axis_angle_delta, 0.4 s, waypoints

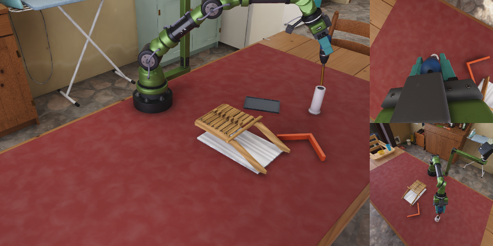R 496 438 281, 42 37 -83, 67 -75 0, 41. Camera 985 -755 771, -59 56 -58, 69 73 1

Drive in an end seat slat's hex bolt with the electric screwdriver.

position: -0.1 -0.6 0.4; rotation: 0.18 -0.16 -0.97 0.2; gripper: 0.0
